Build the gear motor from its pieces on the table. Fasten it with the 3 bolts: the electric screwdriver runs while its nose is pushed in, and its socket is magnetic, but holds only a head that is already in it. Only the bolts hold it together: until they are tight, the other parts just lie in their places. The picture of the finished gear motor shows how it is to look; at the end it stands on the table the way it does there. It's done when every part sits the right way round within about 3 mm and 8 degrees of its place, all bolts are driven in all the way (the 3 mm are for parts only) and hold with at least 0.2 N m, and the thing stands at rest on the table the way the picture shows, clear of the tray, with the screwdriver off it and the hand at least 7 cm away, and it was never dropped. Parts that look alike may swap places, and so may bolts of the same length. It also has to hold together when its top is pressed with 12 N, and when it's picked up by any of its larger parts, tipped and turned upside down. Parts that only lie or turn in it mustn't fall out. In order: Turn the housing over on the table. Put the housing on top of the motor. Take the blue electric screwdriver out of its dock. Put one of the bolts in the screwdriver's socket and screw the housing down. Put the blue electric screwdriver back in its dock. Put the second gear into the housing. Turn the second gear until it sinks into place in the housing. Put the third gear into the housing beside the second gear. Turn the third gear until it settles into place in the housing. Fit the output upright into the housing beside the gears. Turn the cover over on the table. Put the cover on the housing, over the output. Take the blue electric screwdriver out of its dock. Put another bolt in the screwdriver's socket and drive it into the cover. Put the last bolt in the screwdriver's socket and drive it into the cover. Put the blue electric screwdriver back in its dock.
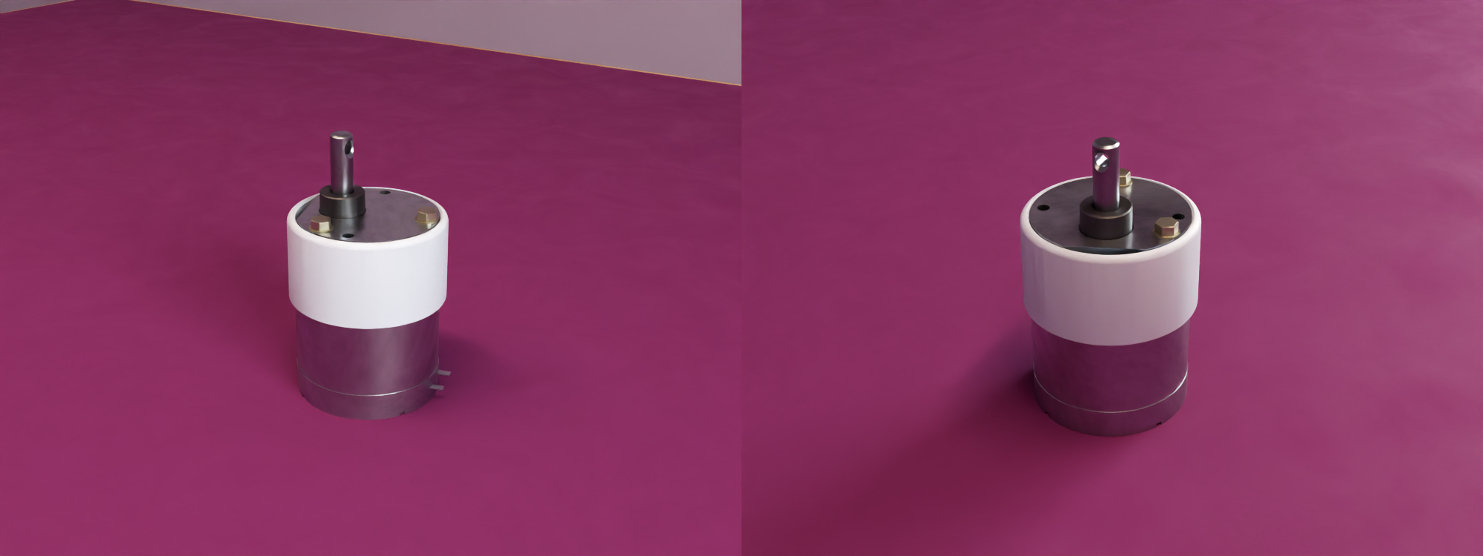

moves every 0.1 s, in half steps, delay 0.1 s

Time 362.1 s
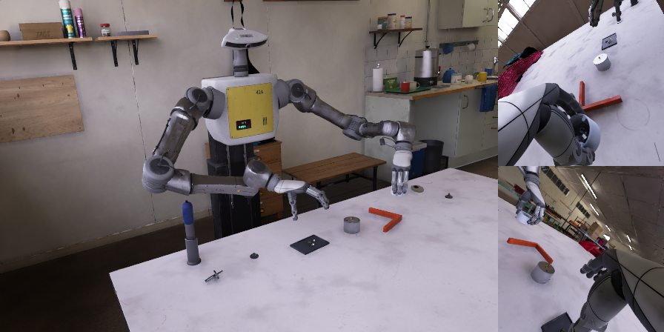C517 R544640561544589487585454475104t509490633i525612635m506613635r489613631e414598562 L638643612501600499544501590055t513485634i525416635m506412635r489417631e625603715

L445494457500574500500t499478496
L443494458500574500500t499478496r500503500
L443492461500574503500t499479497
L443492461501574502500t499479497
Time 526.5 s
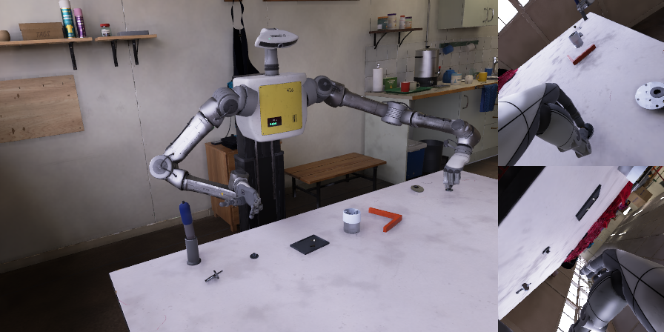C517 R481634560453503412588511454104t509490633i525609636m506612635r489613632e402616641 L702655633500600498574501567000t518459622i519440623m507452569r489453561e669588711

Lt500493497
L498498501t500493497
Lt500493497m500499499
Lt500493497
Lt500493497
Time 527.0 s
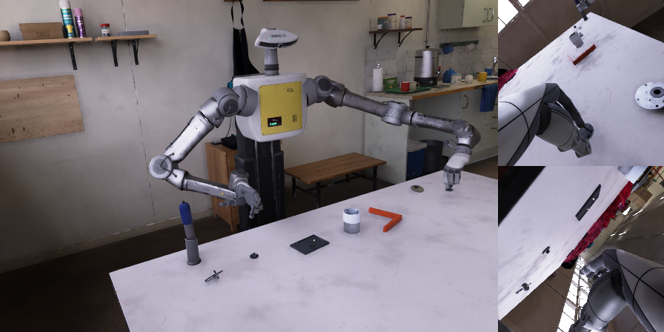C517 R481634560453503412588511454104t509490633i525609636m506612635r489613632e402616641 L703655633500600498574501567000t518459622i519440624m507451568r489453561e669588711

Lt500493497
Lt500493497
Lt500493497
Lt500493497
Lt500493497
Lt500493497
Lt500493497
Lt500493497
Lt500493497
Lt500493497
Lt500493497
Lt500493497
Lt500493497
Lt500493497
Lt500493497
Lt500493497
Lt500493497
Lt500493497
Lt500493497i501508496
Lt500493497
Lt500493497
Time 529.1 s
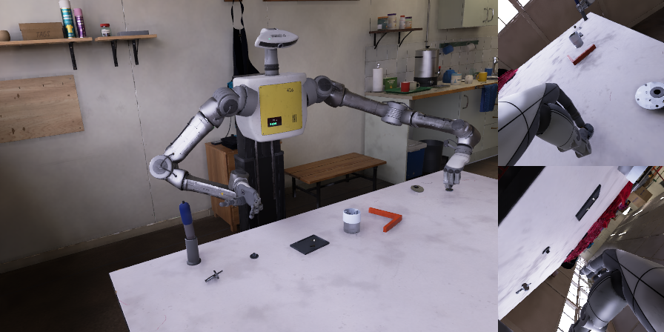C517 R481634560453503412588511454104t509490633i525609636m506612635r489613632e402616641 L703655633500600498574501567000t518459622i519440624m507451567r489453561e669588711

Lt500493497
Lt500493497
Lt500493497
Lt500493497
L496496498500498500500t500493497
L487496493500496500500t500493497
L472494487500492500500t500493498
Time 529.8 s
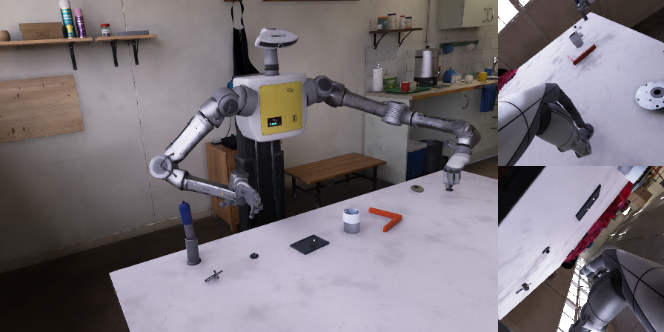C517 R481634560453503412588511454104t509490633i525609636m506612635r489613632e402616641 L702655633500600498574501567000t518459622i519440623m507451567r489453561e669588711

L451490478500486500500t500493498e499498524
L435486470500480500500t500493497
L420484461500476500500t500492497
L412486455500474500500t500492497
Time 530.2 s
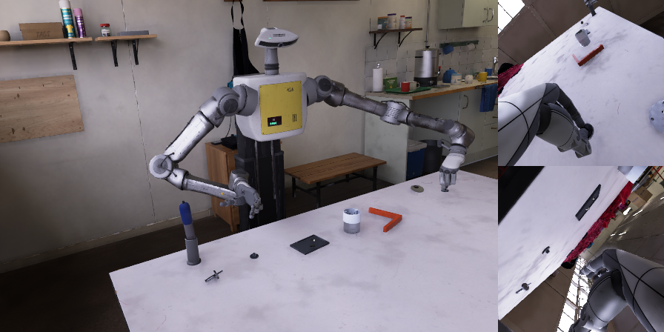C517 R481634560453502412588511454104t509490633i525609636m506612635r489613632e402615641 L694653628500600499567501574000t518460623i519441623m507451567r489453561e669587716

L409484450498474501500t500492497
L406484450498472501500t500493497
L406484453498472501500t500493497
L406484453497472500500t500493497
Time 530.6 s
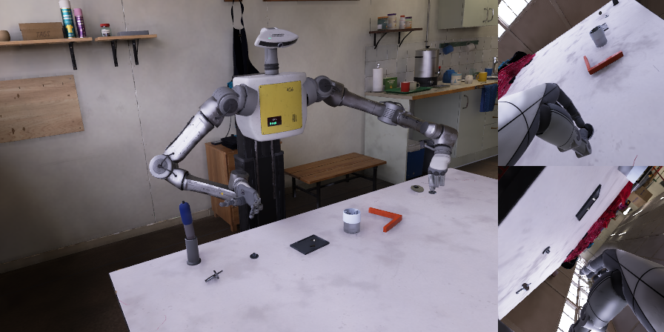C517 R481635560453503412588511454104t509490633i525609636m506612635r489613632e402616641 L676651618500600500552500586000t518460622i519440623m507451567r489453561e668589720

L405484456497472500500t500493497
L405486456498472501500t500493497
L407488454498472501500t500493497
L409486450498472501500t500493497
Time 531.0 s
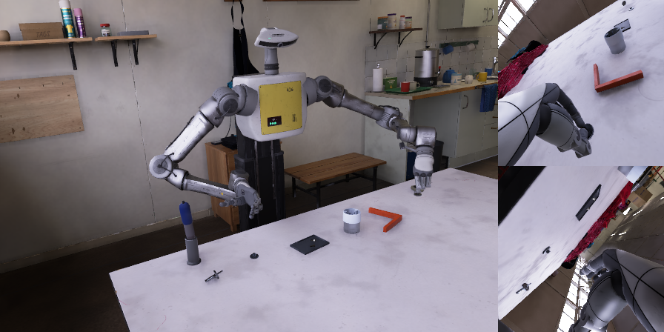C517 R481634560453503412588511454104t509490633i525609636m506612635r489613632e402616641 L656648608500600499533501594000t518460622i519441623m507451567r489453561e665595718

L408486453500474500500t500493497
L408484456500474500500t500492497
L405486456499472498500t500492497
L405484456499472498500t500492497
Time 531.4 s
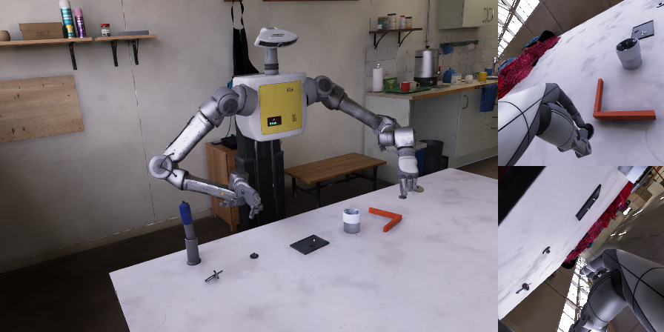C517 R481635560453503412588511454104t509490633i525609636m506612635r489613632e402616641 L638645598500600499515501599000t518459622i519441623m507451567r489453561e659606708

L408486456500472500500t500492497
L411486456500474500500t500492497
L415488458500474500500t500492498
L419488460500476500500t500492498
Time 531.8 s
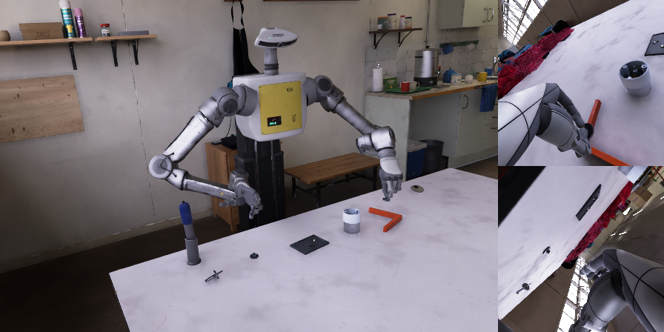C517 R481635560453503412588511454104t509490633i525609636m506612635r489613632e402616641 L619642588500600499494501600000t518459622i519441623m507451567r489453561e648617693

L424490463500478500500t500492497
L431490465499480498500t500493497
L435490467499480498500t500493497
L438490470500482500500t500493497
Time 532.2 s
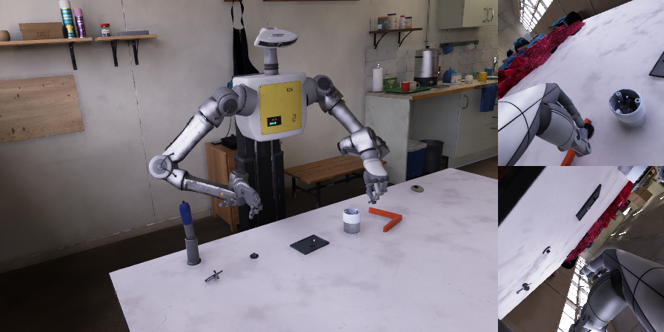C517 R481635560453503412588511454104t509490633i525609636m506612635r489613632e402616641 L603640580500600499478501598000t518459623i519440623m507451567r489453561e636623678

L441492471500482500500t500493497
L445494473500484500500t500493497
L454500478499486498500t500493497
L467506485499490498500t500493497
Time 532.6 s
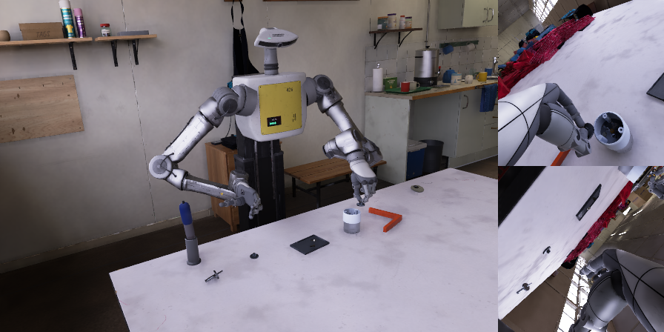C517 R481635560453503412588511454104t509490633i525609636m506612635r489613632e402616641 L590639573500600499465501594000t518459623i519440623m507451567r489453561e624625667

L481512492t500493497
L490514498500498500500t500493497
L498512501t500493497
L501506502t500493497i502508496
